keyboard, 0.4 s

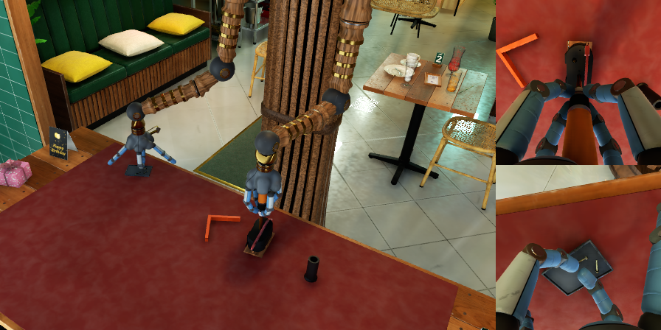R -443 1243 1702, 0 100 0, 9 0 -100, 5, tips 0 -13 163, 145 0 159, 0 12 163, -146 0 157. L 92 1080 1235, -1 100 -1, 91 1 41, 24, tips 0 24 177, 22 1 177, 1 -20 177, -22 -1 177. Base. Camera 1267, 2 58 81, 100 -4 0

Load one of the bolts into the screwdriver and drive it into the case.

R> x1 L> x15
